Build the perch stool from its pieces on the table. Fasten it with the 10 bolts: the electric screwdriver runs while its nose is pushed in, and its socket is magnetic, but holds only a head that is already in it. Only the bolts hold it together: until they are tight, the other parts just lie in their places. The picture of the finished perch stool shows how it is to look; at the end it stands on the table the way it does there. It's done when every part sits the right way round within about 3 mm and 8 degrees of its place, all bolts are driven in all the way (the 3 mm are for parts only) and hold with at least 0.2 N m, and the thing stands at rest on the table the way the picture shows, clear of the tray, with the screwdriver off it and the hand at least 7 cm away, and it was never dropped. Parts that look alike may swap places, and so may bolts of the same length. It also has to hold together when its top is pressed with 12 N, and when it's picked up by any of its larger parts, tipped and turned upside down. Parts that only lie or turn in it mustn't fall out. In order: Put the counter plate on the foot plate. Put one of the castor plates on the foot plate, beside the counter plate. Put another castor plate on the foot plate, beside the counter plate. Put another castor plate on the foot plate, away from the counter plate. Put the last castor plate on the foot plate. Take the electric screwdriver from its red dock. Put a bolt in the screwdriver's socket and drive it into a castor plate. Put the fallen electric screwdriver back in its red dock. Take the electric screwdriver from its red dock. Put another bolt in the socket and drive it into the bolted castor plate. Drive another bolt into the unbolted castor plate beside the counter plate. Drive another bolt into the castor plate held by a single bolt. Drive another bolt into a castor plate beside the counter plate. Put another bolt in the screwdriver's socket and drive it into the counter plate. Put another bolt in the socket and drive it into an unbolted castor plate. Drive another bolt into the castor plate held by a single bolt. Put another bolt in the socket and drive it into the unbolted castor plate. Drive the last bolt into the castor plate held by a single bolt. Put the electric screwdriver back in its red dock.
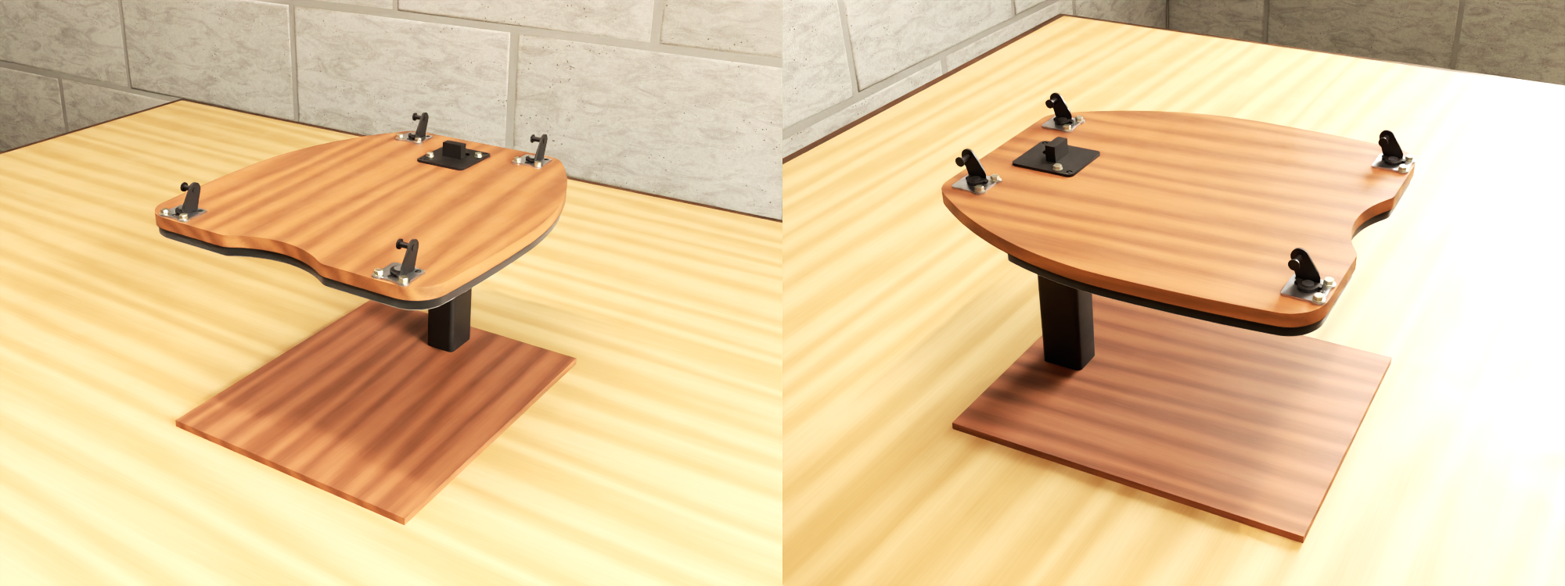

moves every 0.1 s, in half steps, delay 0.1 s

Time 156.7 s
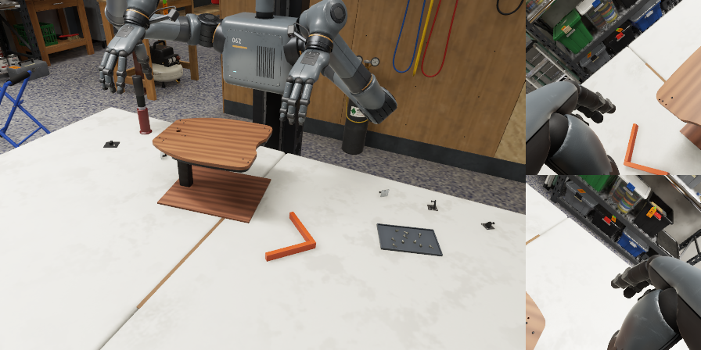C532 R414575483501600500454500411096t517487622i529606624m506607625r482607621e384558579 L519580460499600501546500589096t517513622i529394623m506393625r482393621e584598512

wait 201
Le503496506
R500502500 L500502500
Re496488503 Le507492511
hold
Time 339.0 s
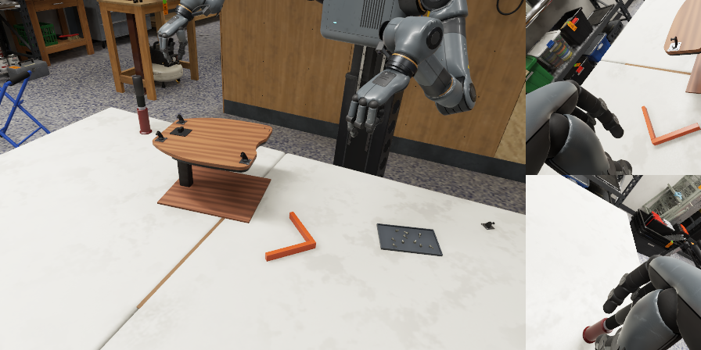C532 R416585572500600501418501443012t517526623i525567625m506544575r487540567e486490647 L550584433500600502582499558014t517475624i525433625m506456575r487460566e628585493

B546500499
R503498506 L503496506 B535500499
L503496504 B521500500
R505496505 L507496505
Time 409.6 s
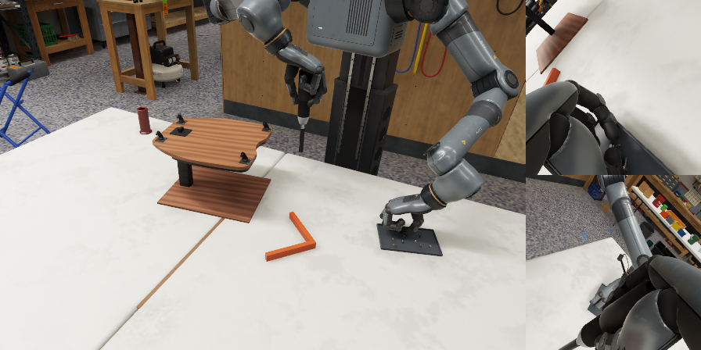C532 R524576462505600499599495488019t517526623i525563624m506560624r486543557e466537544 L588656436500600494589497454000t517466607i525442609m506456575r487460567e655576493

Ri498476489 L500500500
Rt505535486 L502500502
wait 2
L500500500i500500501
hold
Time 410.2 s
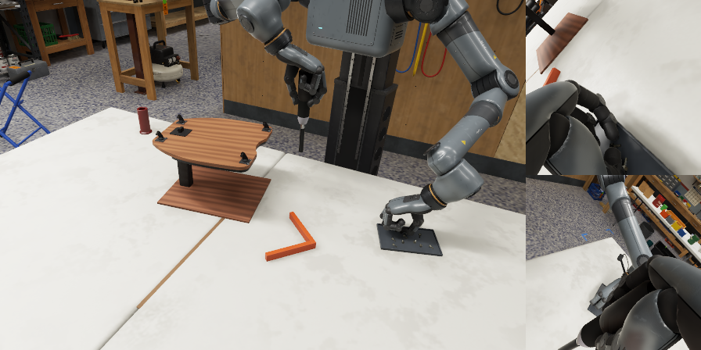C532 R524576462505600499599495488019t516526623i525563624m506560624r486543557e466537544 L588656436500600494589497454001t517466607i525442609m506456575r487460567e655576493

Rt506535486
L500500502t500495500i500505500
hold
Li500506499
Lt500497500i500505499
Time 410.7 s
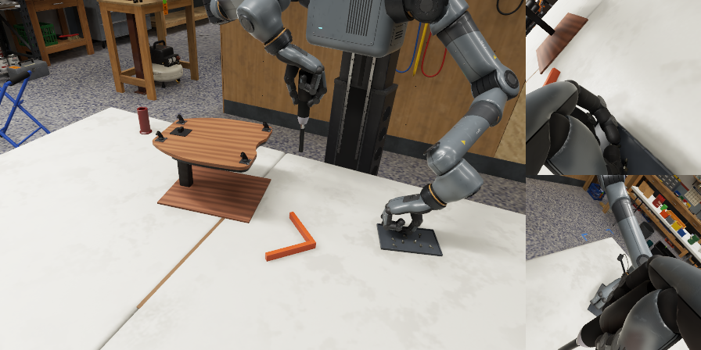C532 R524576462505600499599495488019t516526623i525563624m506560624r486543557e466537544 L588656436500600494589497454000t517462607i525446609m506456575r487460567e655576493

Lt500497500i500503500
Lt500500499i500502499m500500499r500500499
Lm500500497r500500497
Lt501499499i500503498
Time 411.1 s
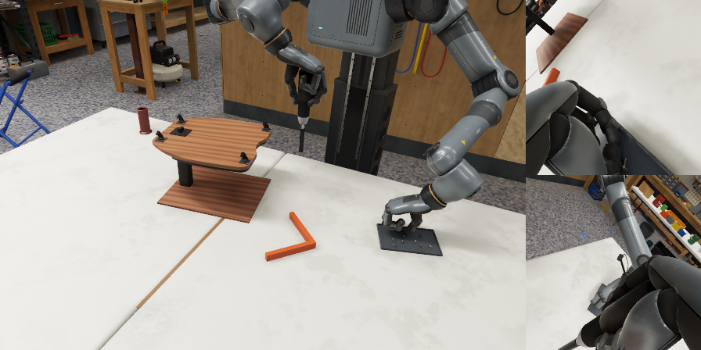C532 R524576462505600499599495488019t516526623i525563624m506560624r486543557e466537544 L588656436500600494589497454000t517461607i524449609m506456574r487460566e655576493

Lm500500497r500500497
Lt501497500i500503499m500500498r500500498
Rm500487494 L500498500t501496499i500504498m500500497r500500497
L500496500m500500497
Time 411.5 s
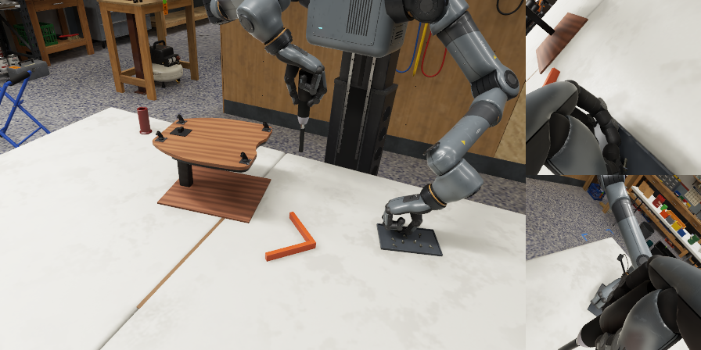C532 R524576462505600499599495488019t516526623i525563624m506560624r486543557e466537544 L588656436500600494589497454000t517461607i524449609m506456570r487459563e655576493

L500492500m500500497r500500497
L502490502m500500497r500499498
L502488502
L500486500r500499499
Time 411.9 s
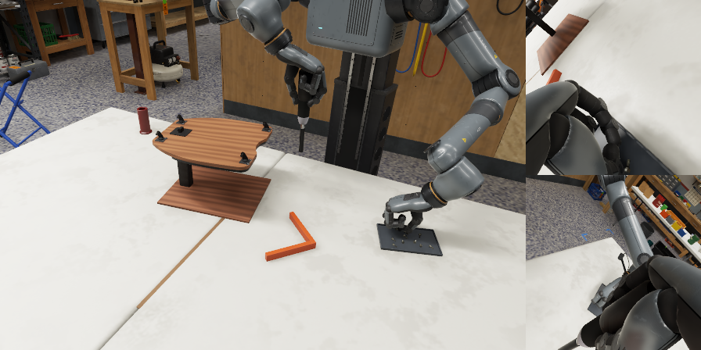C532 R524576462505600499599495488019t516526623i525563624m506560624r486543557e466537544 L588654436500600493589497454000t517461607i524449609m506456567r487459560e656575493

L498484500
L500486502
L500492502
L500496502
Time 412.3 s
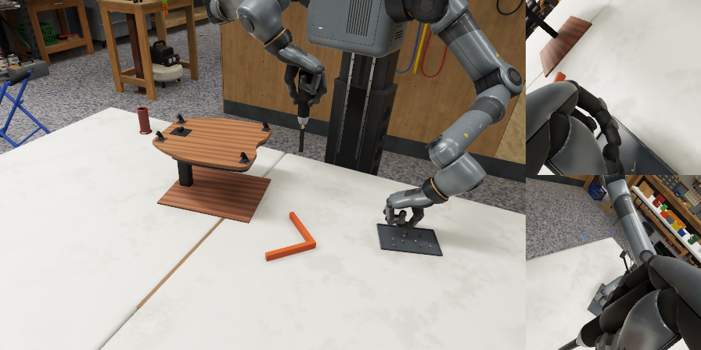C532 R524576462505600499599495488019t516526623i525563624m506560624r486543557e466537544 L587651436500600494589497454000t517461607i524449609m506456566r487458559e657575493

hold
Rt507535486
hold
Rt506535486
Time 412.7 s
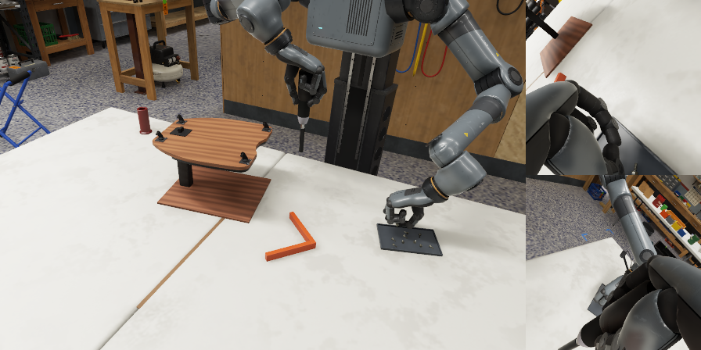C532 R524576462505600499599495488019t518526623i525563624m506560624r486543557e466537544 L587651436500600494589497454000t517461607i524449609m506456566r487458559e657575493

Rm500488494
hold
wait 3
Lt500497499
hold
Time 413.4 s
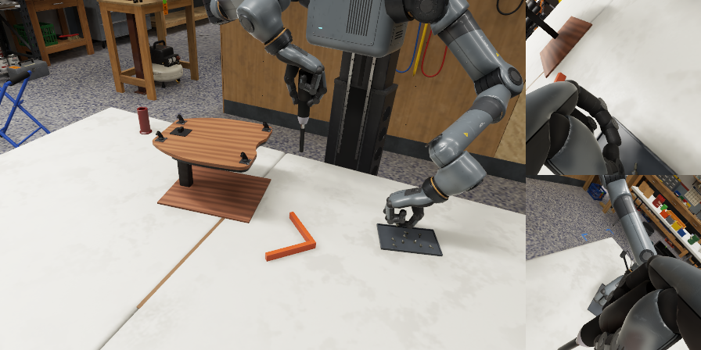C532 R524576462505600499599495488019t518526623i525563624m506560624r486543557e466537544 L587651436500600494589497454000t517461607i524449609m506456566r487458559e657575493

Rt504535486
hold
hold
hold
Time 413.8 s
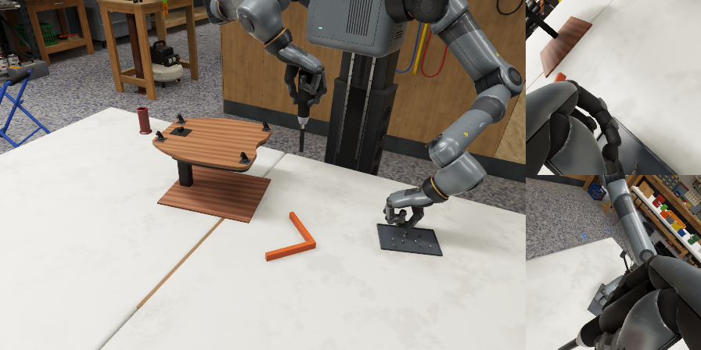C532 R524576462505600499599495488019t517526623i525563624m506560624r486543557e466537544 L587651436500600494589497454000t517460607i524449609m506456566r487458559e657575493

hold
hold
Rt506535486
hold
hold
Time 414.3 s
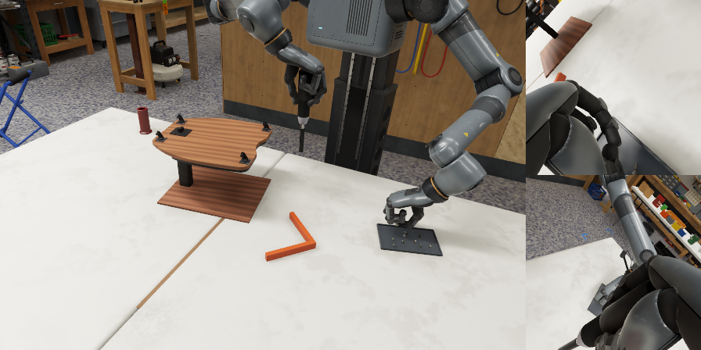C532 R524576462505600499599495488019t517526623i525563624m506560624r486543557e466537544 L587651436500600494589497454000t517460607i524449609m506456566r487458559e657575493

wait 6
Lt502497499
hold
hold
hold
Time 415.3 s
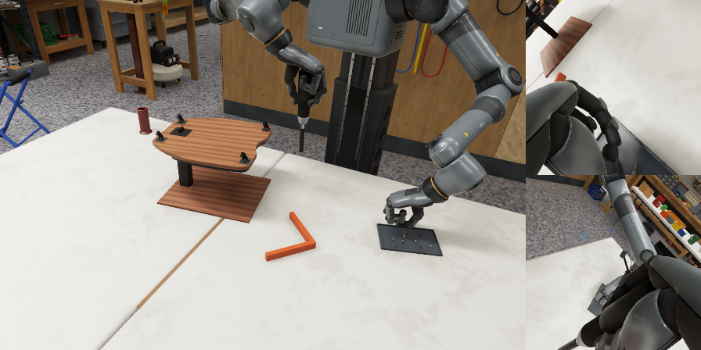C532 R524576462505600499599495488019t517526623i525563624m506560624r486543557e466537544 L587651436500600494589497454000t517460607i524449609m506456566r487458559e657575493

L500498500500502502500
L496492501499504508500
L488484502498506516500
L475482505497508524500
